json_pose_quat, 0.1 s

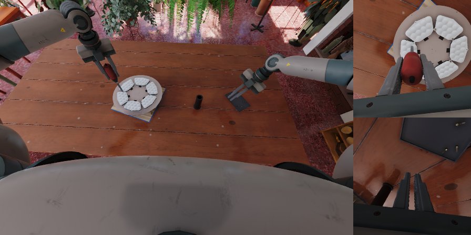R 568 -304 82, -10 43 -90, -76 -61 -21, 10. L 578 354 222, 0 0 -100, 49 -87 0, 36. Base. Camera 118 3 713, 43 2 -90, 5 -100 0
{"right": {"position": [0.568, -0.304, 0.082], "rotation": [0.181, -0.887, 0.401, 0.140], "gripper": 0.010}, "left": {"position": [0.578, 0.354, 0.222], "rotation": [0.001, -0.967, -0.254, -0.001], "gripper": 0.036}, "base": [0.000, 0.000, 0.000]}

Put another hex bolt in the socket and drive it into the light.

{"right": {"position": [0.555, -0.347, 0.056], "rotation": [0.108, -0.828, 0.535, 0.130]}, "left": {"position": [0.578, 0.354, 0.223], "gripper": 0.000}}
